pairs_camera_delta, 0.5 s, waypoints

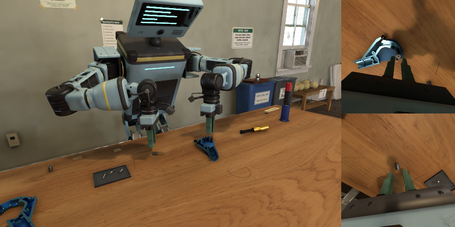R -72 111 753, 5 95 30, -13 30 -95, 26. L 172 70 839, 3 96 28, 54 -25 80, 18. Base. Camera 1143, -5 -95 -29

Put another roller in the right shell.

R: position x=+0 y=+0 z=+0 rotation rx=+0.1 ry=+0.1 rz=+0.0 | L: position x=+0 y=-5 z=-2 rotation rx=-0.1 ry=+0.5 rz=-0.3 | base forward=+0 left=+0 turn_left=+0.0
